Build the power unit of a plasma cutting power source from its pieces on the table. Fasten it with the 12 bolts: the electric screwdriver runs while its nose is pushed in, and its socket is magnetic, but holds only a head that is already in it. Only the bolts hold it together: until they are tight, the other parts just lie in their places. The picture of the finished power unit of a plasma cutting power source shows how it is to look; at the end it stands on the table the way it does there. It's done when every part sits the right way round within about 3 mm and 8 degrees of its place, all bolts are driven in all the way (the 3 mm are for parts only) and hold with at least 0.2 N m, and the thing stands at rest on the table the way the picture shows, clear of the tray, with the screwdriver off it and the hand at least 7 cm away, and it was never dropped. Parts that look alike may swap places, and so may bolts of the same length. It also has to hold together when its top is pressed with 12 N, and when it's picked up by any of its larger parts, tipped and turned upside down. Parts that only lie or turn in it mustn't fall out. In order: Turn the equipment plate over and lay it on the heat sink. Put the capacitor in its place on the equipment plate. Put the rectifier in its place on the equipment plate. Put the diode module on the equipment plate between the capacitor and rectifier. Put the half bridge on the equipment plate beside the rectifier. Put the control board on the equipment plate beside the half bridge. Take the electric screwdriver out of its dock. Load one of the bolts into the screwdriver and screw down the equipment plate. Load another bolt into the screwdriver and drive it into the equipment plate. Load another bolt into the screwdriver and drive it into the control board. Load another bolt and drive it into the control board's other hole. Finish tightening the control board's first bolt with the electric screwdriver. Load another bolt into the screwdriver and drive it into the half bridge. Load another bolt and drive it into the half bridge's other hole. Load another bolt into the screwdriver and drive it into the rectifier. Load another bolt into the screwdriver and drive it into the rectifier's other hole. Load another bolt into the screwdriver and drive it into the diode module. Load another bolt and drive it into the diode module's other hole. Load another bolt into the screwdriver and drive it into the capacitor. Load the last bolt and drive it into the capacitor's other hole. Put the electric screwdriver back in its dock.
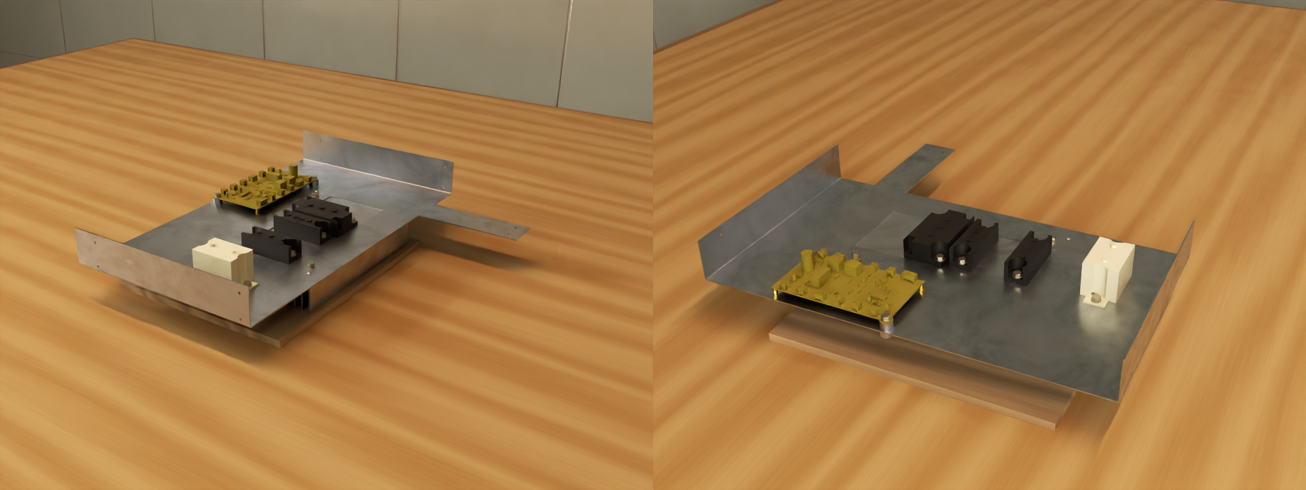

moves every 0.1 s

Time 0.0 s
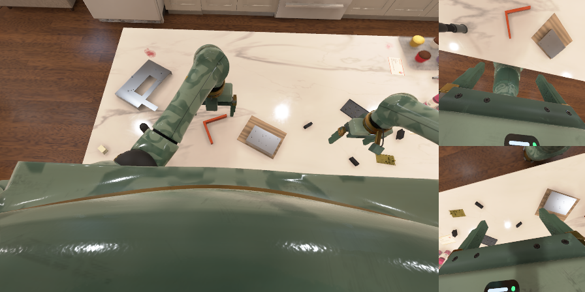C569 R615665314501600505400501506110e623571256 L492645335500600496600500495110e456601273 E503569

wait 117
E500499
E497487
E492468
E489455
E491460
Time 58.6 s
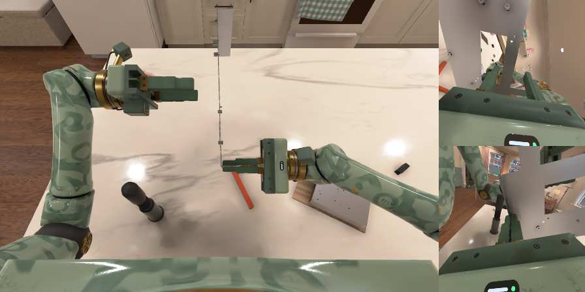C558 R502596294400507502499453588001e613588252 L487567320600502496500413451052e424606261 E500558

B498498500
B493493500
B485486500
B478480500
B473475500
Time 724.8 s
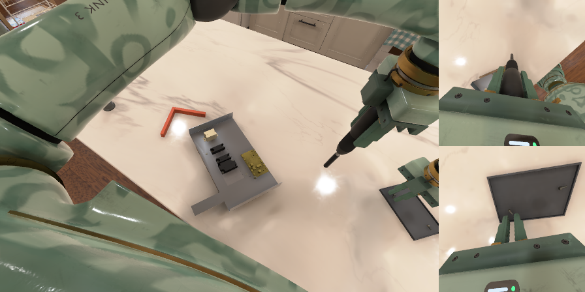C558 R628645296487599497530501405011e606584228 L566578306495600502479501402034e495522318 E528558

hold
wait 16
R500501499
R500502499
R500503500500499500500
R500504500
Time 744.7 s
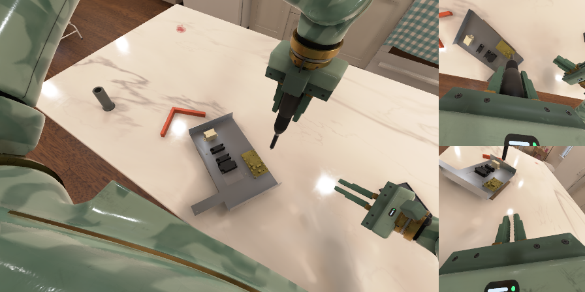C558 R575622292447548570542443570009e586604186 L530579322498600497581500442034e465508330 E528558

R521502493514476463500 L453508525500512501500
R522502493514475464500 L453510525500513501500
R523502492514473465500 L454510525500513501500
R522502491513471467500e517490509 L454511524500512501500
R522503491513469468500 L453513523500512501500
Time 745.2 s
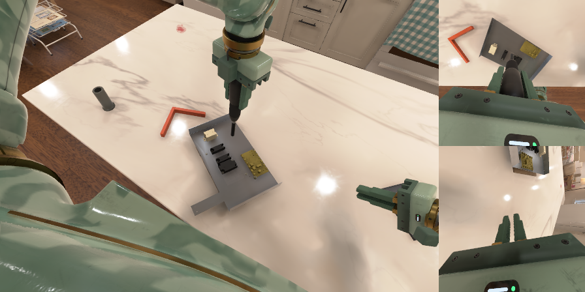C558 R588624288452565559461424552009e596599190 L505585336496600498566501424034e439516335 E528558

R521504493513467469500 L453517522500513500500
R521504493512466470500 L457519520500512500500
R522504492511465472500e512491512 L465519516500509501500
R524503491511463474500 L475518511500506501500
R523504491510461476500 L486517506500503501500
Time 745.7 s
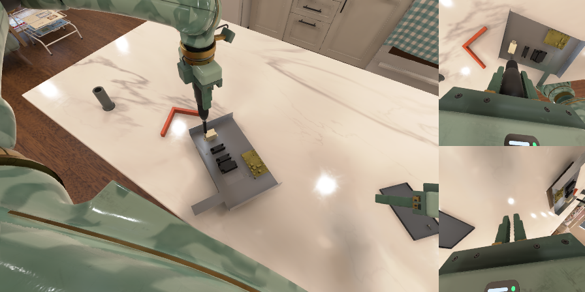C558 R602626285456579543411455491009e604593196 L487596345496600498552501414034e420526333 E528558

R522505492509461477505e508493514 L495513502500501500500
R524505492508460479500 L498507500500501500500
R523506492507459481497 L499502499
R523506492507457483500e504495516
R522506492506456484500
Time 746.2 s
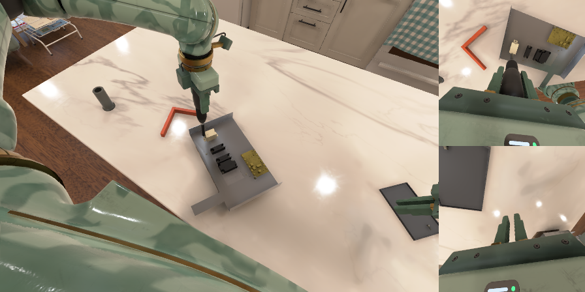C558 R616629282460589521438491422011e608590204 L487599346495600498551501414034e419528333 E528558

R521506492505457486500
R522507491504456488500
R523507491503454490500e500498517
R523507491501454492500
R523507491500454494500
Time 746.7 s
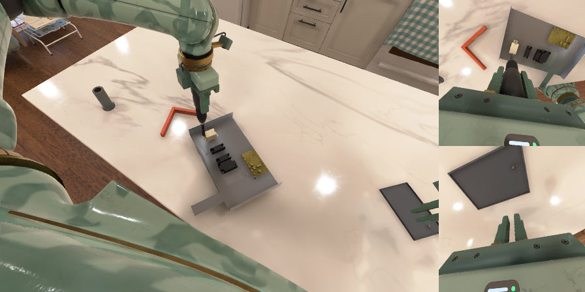C558 R628633279471596493527501404011e609587215 L487599345495600498551501414034e419528332 E528558

R523508490500454496500
R523509490499453498500e495499518
R523509491497454499500
R522508493496455501500
R521509493495457503500
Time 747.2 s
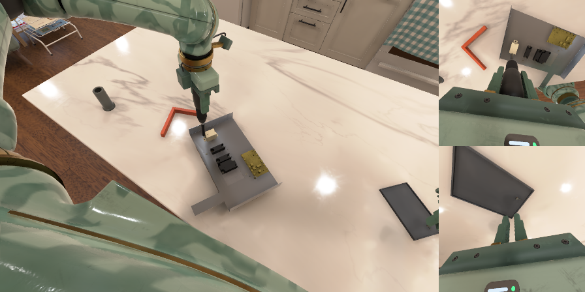C558 R638638275485594470587499451011e608585223 L487599346496600498551501414034e419528333 E528558

R519511493495461503500
R515512495496470502500
R510512497497481501500
R506510498499490501500
R502507500
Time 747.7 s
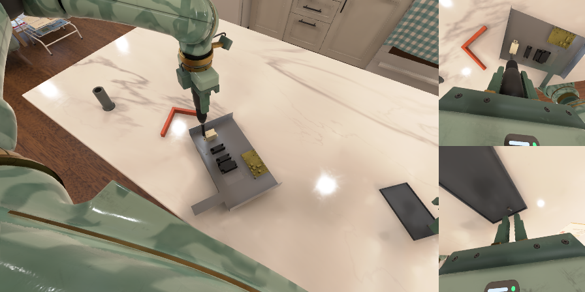C558 R643644272495592461599501490011e607583229 L487599346496600498551501414034e419528333 E528558

R500505500
hold
hold
hold
hold
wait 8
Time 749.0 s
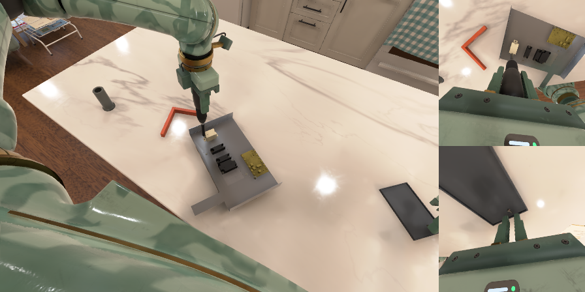C558 R643645272495592461599501490011e607583229 L487599346496600498551501414034e419528333 E528558

hold
hold
hold
hold
hold
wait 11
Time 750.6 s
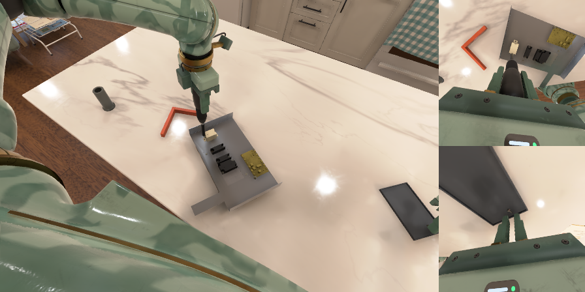C558 R643645272495592461599501490011e607583229 L487599346496600498551501414034e419528333 E528558

hold
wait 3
L500500500
L500502500
L500503500
L500503499
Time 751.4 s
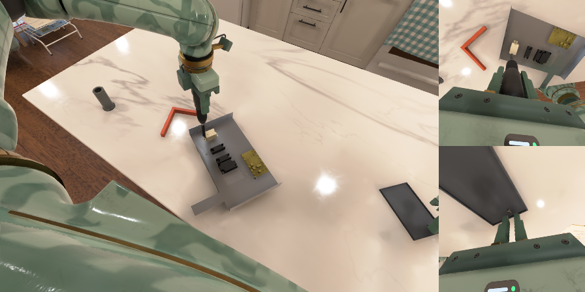C558 R643645272495592461599501490011e607583229 L487600346496600498551501414034e419529333 E528558

L500504499
L500504499
hold
L499501499
L500500499
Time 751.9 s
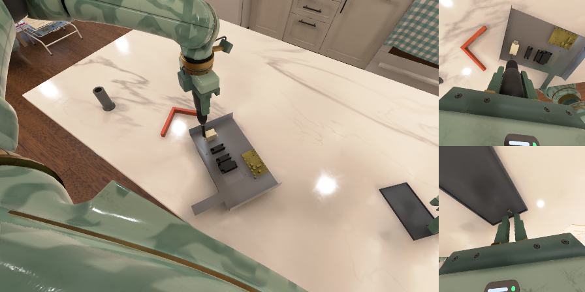C558 R643645272495592461599501490011e607583229 L487601346495600499551501414034e419529333 E528558

hold
L500499500
hold
L499499500
L500500500
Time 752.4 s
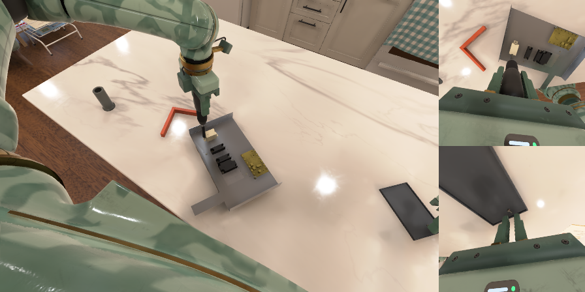C558 R643645272495592461599501490011e607583229 L487602346496600498551501414034e419530333 E528558

L500500499
L500500499
L500501499
hold
L500500500
